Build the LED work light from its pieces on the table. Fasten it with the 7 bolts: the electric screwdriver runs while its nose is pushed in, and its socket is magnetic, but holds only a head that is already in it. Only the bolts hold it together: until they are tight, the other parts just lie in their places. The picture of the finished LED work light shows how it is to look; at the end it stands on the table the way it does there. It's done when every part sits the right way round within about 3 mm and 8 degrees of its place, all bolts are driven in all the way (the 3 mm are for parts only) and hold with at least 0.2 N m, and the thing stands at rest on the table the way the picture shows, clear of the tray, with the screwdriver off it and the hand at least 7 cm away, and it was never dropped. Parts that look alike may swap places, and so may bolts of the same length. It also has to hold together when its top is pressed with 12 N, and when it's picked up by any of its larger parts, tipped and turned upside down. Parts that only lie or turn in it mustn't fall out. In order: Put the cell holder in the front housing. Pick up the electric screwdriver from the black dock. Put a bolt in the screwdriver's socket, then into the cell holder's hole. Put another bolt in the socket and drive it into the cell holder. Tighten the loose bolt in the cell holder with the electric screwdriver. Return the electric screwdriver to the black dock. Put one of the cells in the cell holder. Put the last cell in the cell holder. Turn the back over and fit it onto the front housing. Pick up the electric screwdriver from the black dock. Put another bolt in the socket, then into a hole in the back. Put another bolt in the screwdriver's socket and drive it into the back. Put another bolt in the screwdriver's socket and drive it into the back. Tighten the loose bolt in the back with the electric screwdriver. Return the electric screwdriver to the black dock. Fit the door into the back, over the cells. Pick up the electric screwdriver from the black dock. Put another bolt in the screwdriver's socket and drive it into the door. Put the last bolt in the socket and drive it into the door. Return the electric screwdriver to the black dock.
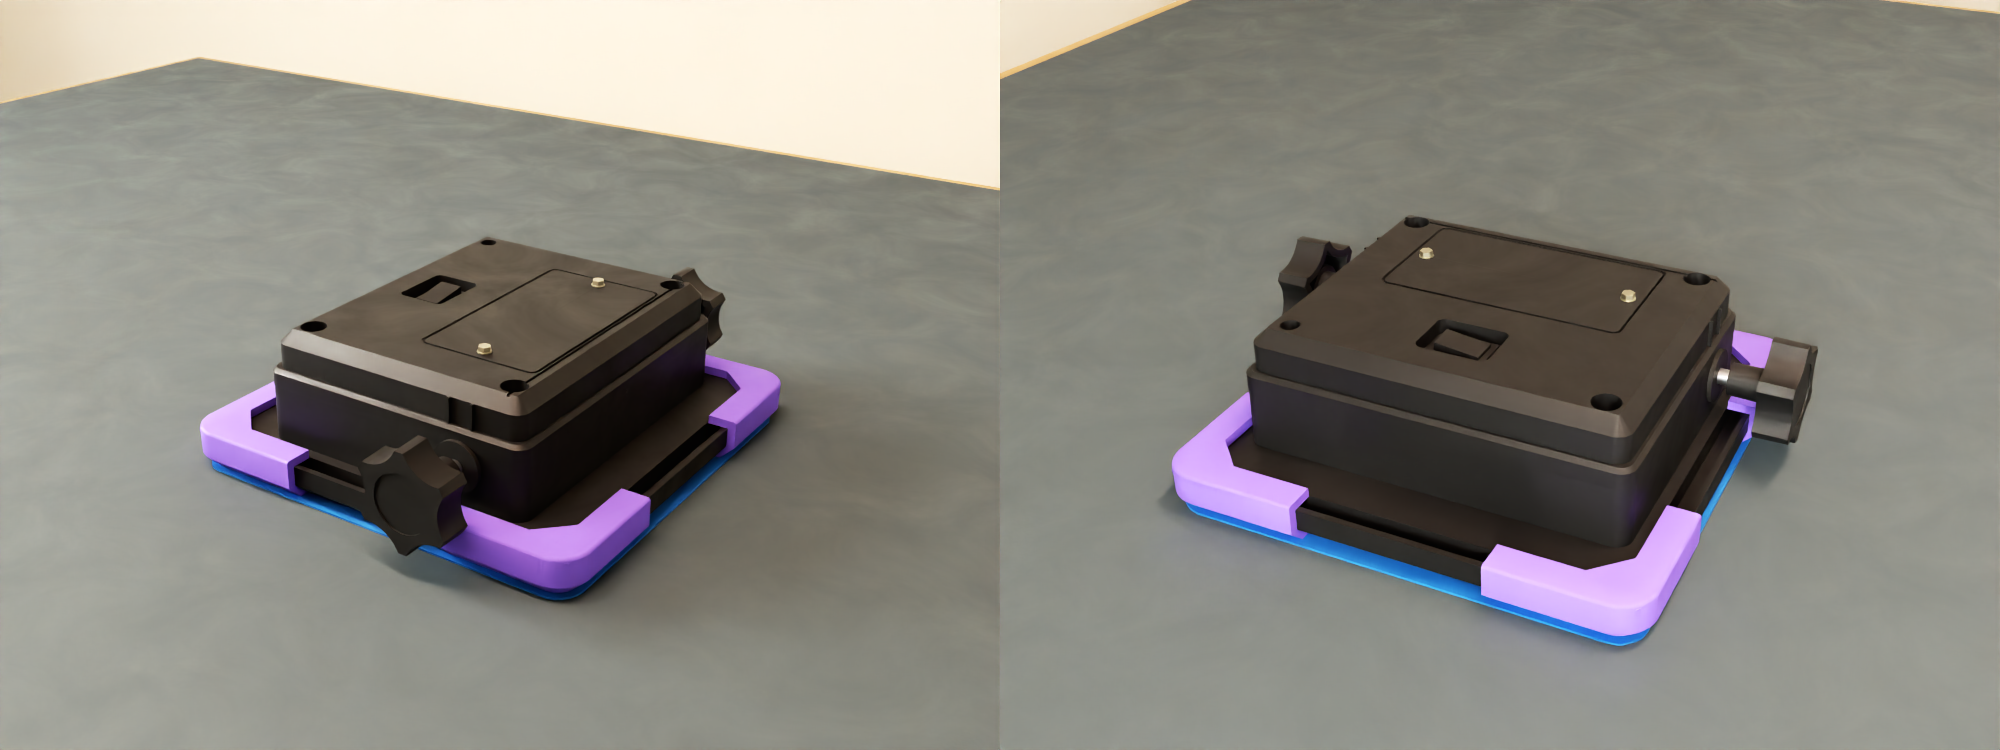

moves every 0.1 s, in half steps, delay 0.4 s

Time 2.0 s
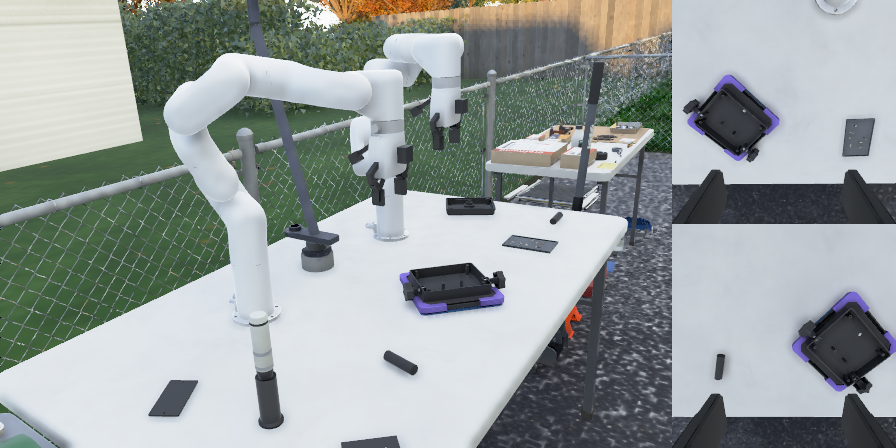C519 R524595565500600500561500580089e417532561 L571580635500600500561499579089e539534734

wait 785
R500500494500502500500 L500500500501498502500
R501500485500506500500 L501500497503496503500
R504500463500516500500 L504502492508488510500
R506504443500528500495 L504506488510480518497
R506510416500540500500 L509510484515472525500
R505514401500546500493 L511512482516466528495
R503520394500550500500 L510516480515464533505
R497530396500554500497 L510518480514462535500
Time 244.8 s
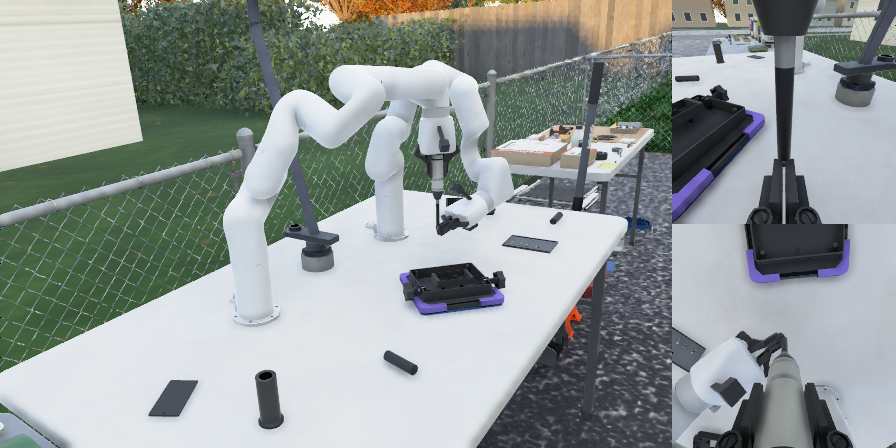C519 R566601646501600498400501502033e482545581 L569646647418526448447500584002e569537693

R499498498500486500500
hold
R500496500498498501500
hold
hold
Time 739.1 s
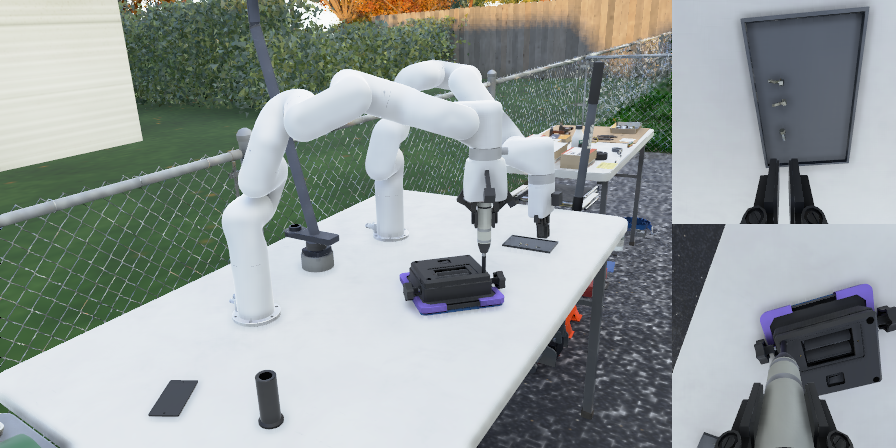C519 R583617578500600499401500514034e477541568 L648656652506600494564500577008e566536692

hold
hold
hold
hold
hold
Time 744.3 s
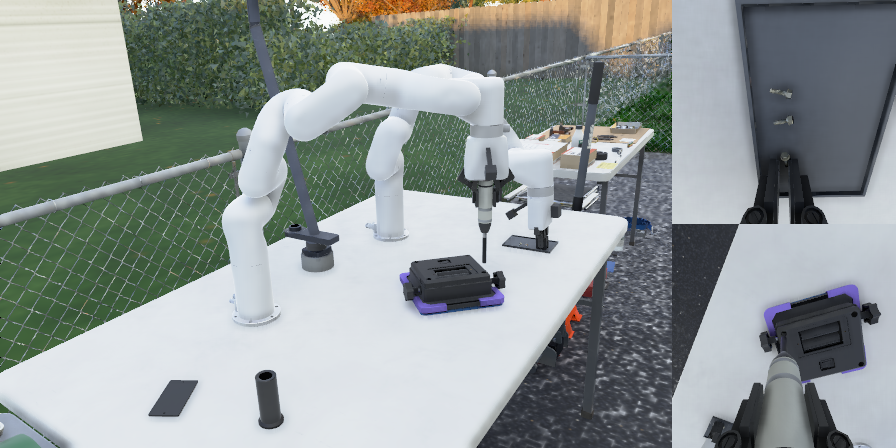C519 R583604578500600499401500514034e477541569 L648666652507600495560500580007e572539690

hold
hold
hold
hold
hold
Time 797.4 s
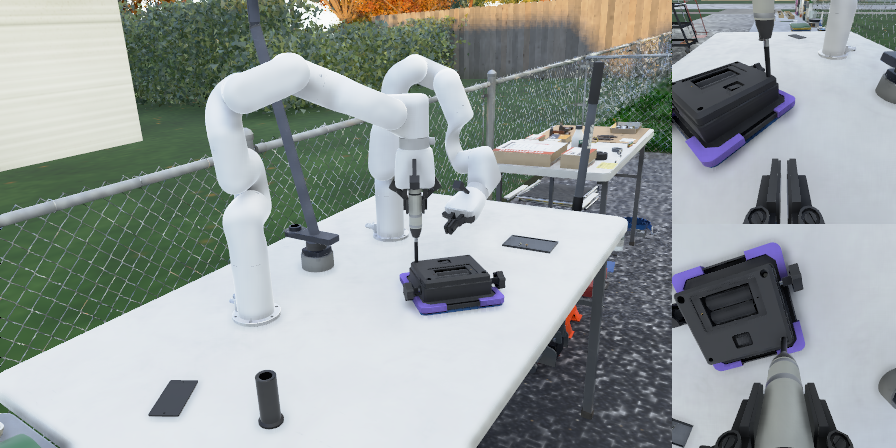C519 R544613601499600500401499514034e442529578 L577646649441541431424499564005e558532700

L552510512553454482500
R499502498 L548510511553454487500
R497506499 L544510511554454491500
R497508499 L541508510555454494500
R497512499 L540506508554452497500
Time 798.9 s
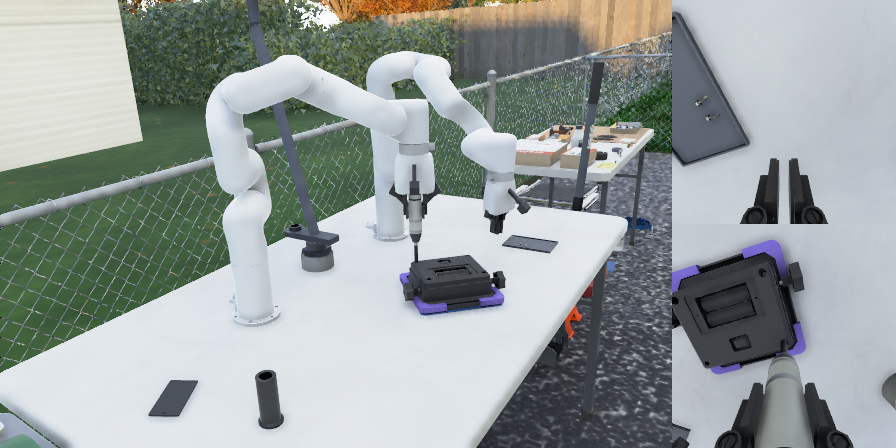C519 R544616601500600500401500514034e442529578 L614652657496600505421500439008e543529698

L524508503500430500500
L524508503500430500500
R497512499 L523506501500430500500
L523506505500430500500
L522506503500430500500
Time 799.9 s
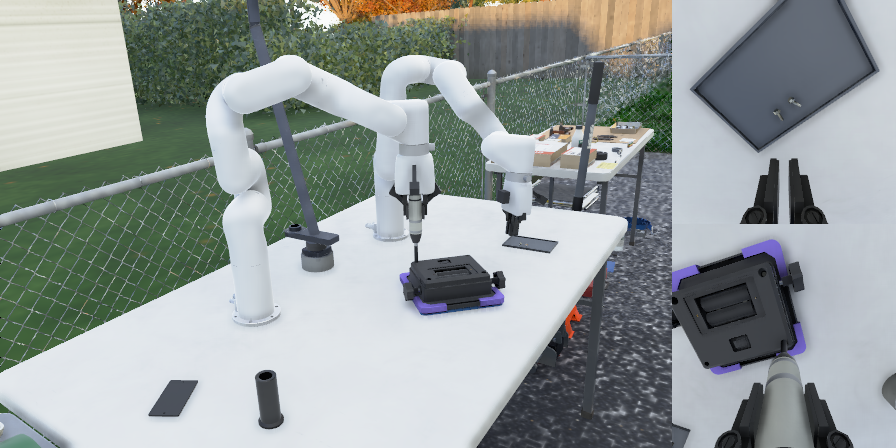C519 R544616601500600500401500514034e442529578 L627655658492600497534500406008e556531699

R497512499 L511504501500468500500
L506502500499482498500
hold
L500500500
R497512499
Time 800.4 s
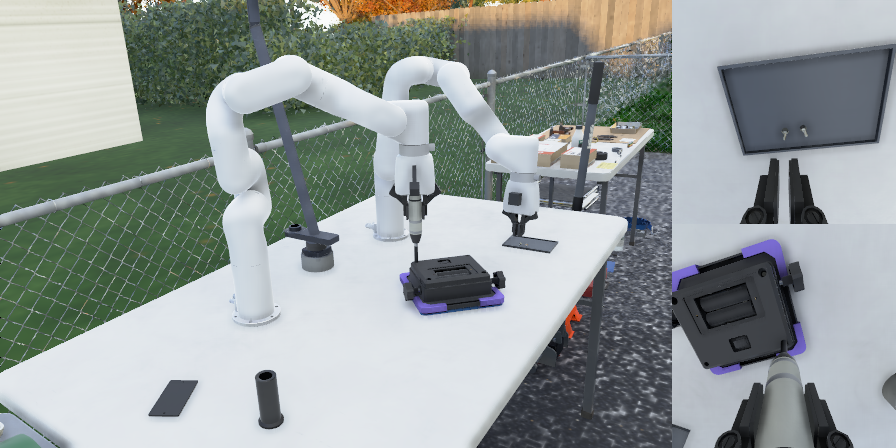C519 R544616601500600500401500514034e443529578 L632656659494600494576501435008e559532699

R498512501
hold
hold
hold
hold
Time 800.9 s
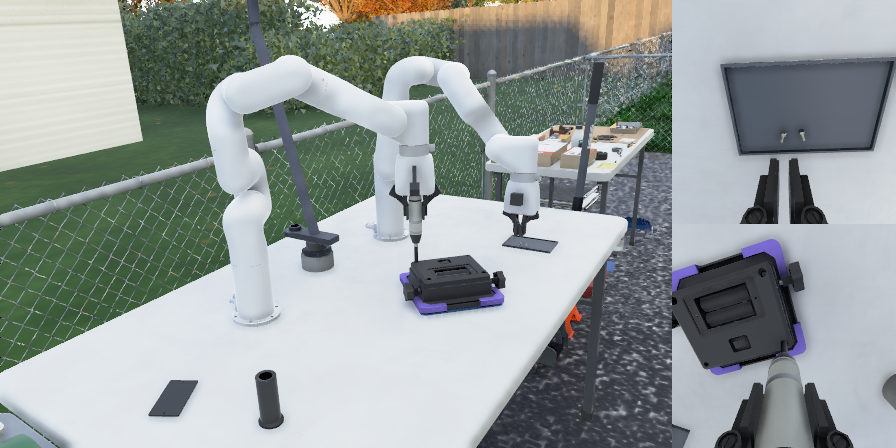C519 R544617601500600500401500514034e443529578 L632657659495600493579500439008e559532699

hold
hold
hold
hold
hold
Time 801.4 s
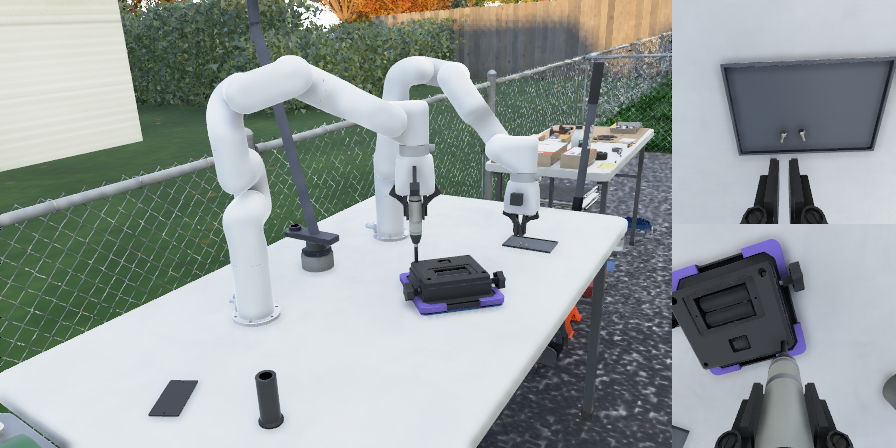C519 R544617601499600500401499514034e443529578 L632657659495600493579500439008e559532699

hold
hold
hold
hold
hold
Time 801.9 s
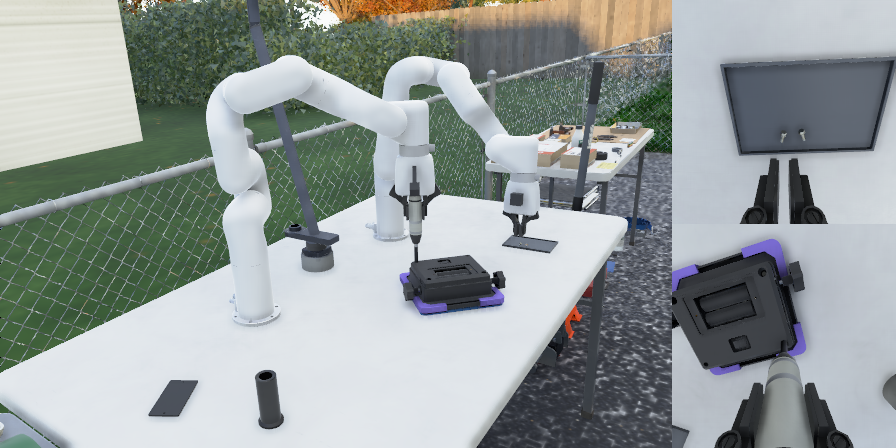C519 R544617601500600500401500514034e443529578 L632657659495600493579500439008e559532699

hold
hold
hold
hold
hold
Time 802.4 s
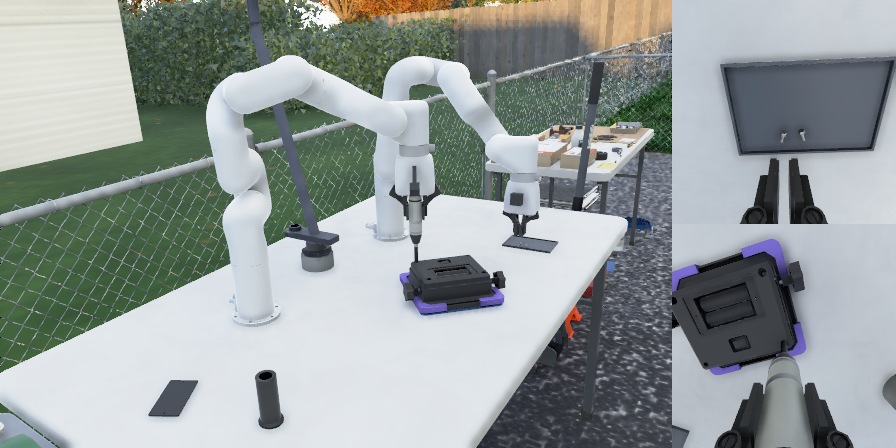C519 R544617601500600500401500514034e443529578 L632657659495600493579500439008e559532699

hold
hold
hold
hold
hold
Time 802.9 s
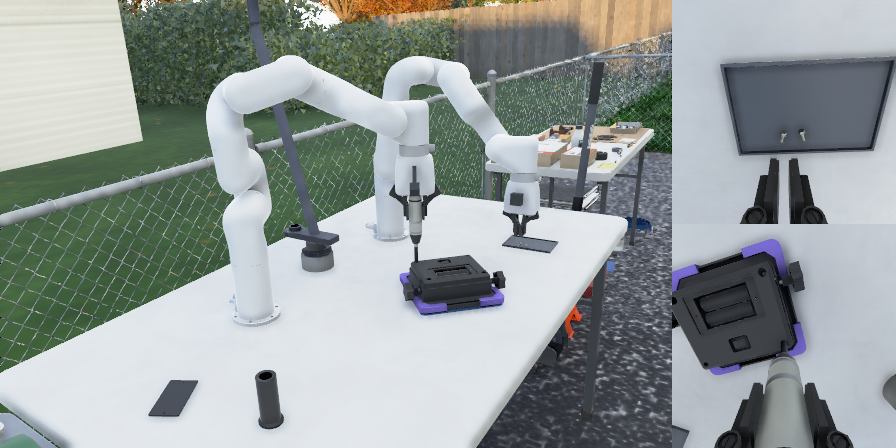C519 R544617601500600500401500514034e443529578 L632657659495600493579500439008e559532699

hold
hold
hold
hold
hold
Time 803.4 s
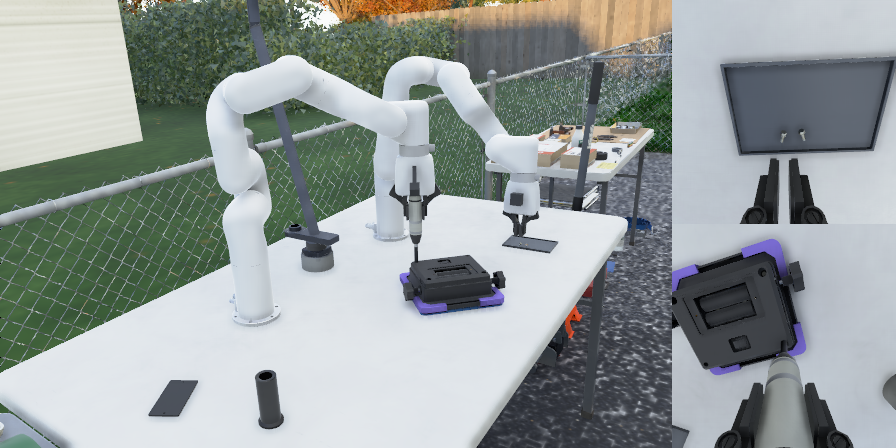C519 R544617601500600500401500514034e443529578 L632657659495600493579500439008e559532699

hold
hold
hold
hold
hold
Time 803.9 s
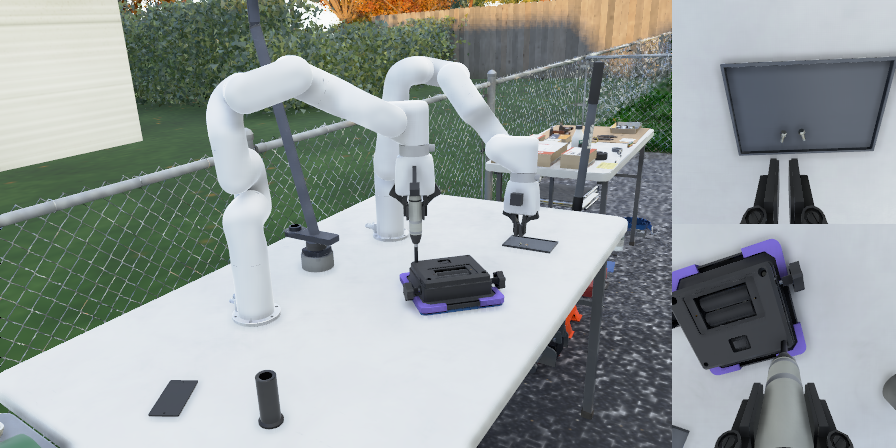C519 R544617601500600500401500514034e443529578 L632657659495600493579500439008e559532699

hold
hold
hold
hold
hold
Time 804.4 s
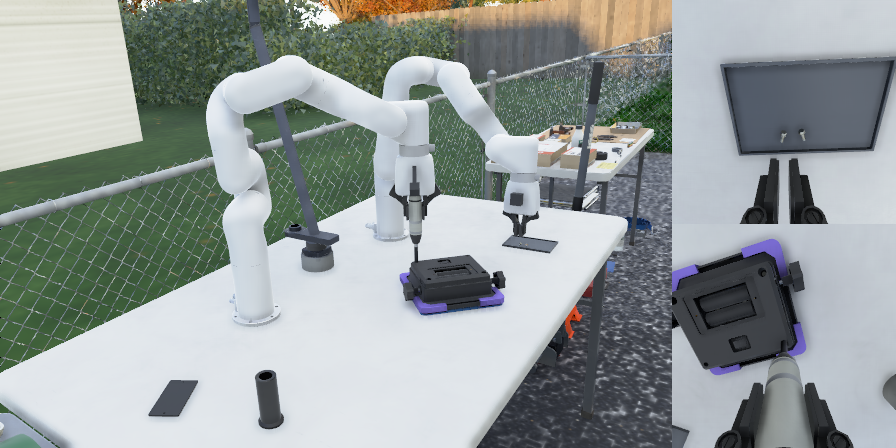C519 R544617601500600500401500514034e443529578 L632657659495600493579500439008e559532699

hold
hold
hold
hold
hold
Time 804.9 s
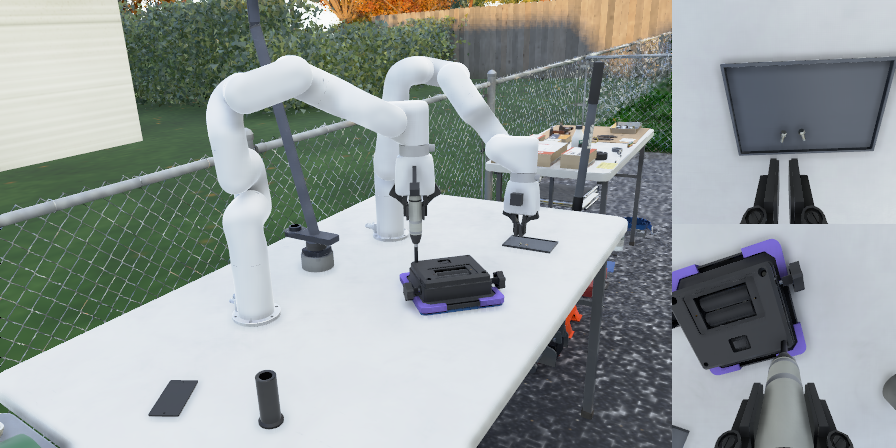C519 R544617601500600500401500514034e443529578 L632657659495600493579500439008e559532699

hold
hold
hold
hold
hold
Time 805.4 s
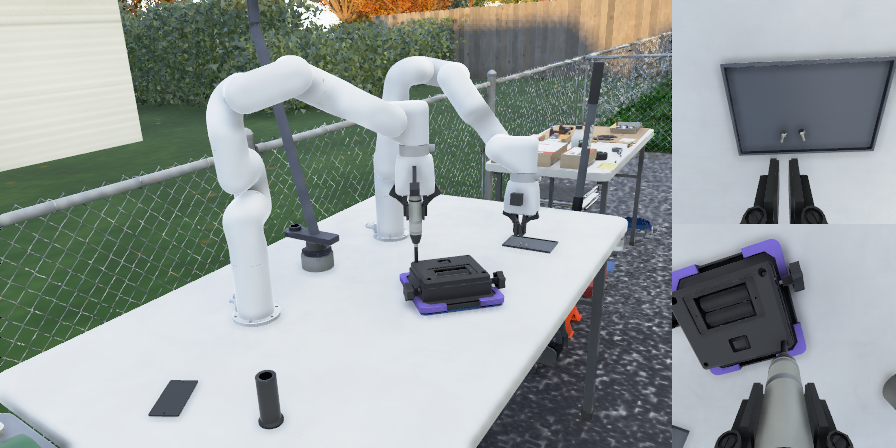C519 R544617601500600500401500514034e443529578 L632657659495600493579500439008e559532699

hold
hold
hold
hold
hold
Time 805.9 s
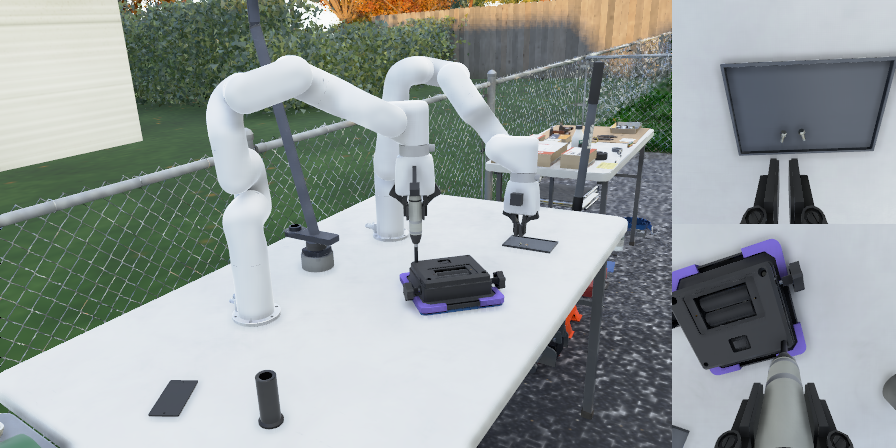C519 R544617601500600500401500514034e443529578 L632657659495600493579500439008e559532699

hold
hold
hold
hold
hold
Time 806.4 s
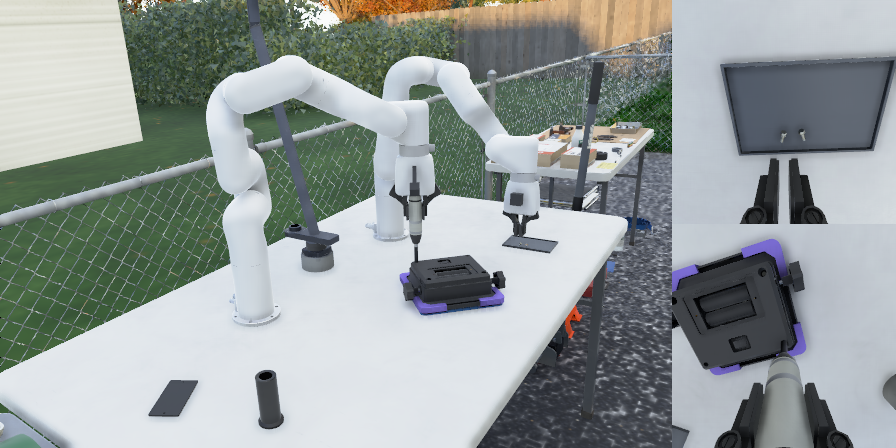C519 R544617601500600500401500514034e443529578 L632657659495600493579500439008e559532699

hold
hold
hold
hold
hold
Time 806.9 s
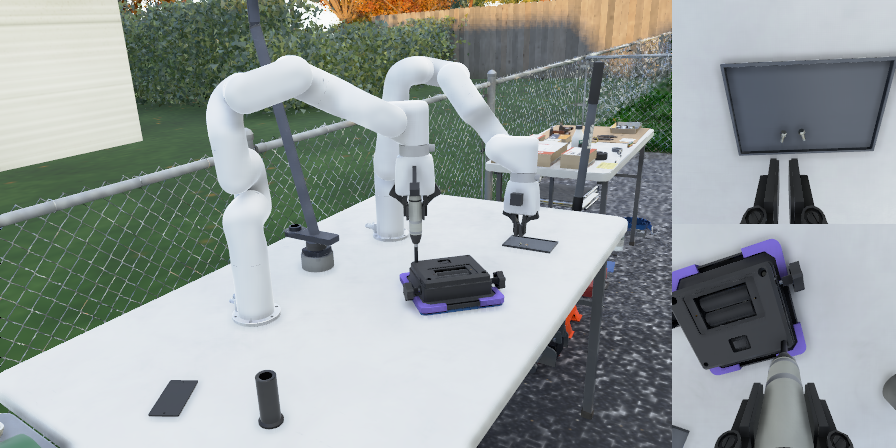C519 R544617601500600500401500514034e443529578 L632657659495600493579500439008e559532699

hold
hold
hold
hold
hold
